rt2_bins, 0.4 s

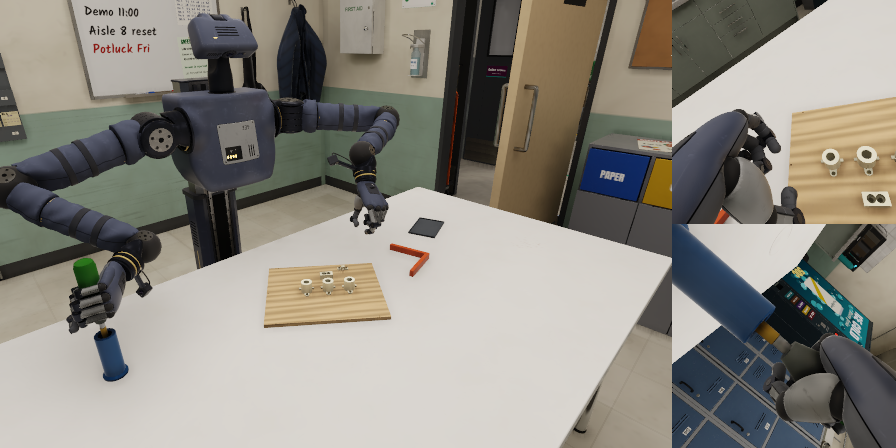R 397 -567 165, -3 -100 -7, 99 -2 -16, 0, tips 36 63 103, 20 35 72, 6 33 72, -9 29 70, -21 28 68. L 498 127 152, -7 -25 -97, -97 26 0, 24, tips 16 -20 107, 16 -75 108, 6 -44 75, -10 -40 66, -22 -39 59. Camera 1186 -616 624, -66 63 -41, 69 73 0

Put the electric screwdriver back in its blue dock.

0 128 129 108 128 128 128 255 128 128 128 128 128 128 128 128 128 128 128 128 128 128 128 128 128 128 128 128 128 190 128 128 128 128 128 128 128 128 128 128 128 128 128 128 128
